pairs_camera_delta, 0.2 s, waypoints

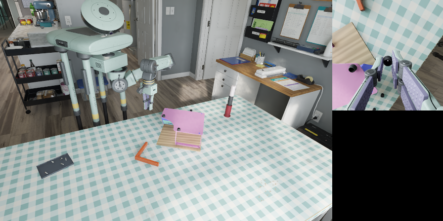R -100 -24 1190, -3 85 52, -78 -35 52, 16. Base. Camera 777, 3 -85 -52

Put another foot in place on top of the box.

position x=+43 y=-14 z=+20 rotation rx=+0.7 ry=-6.5 rz=-4.6 grip=-6 | base forward=+0 left=+0 turn_left=+0.0
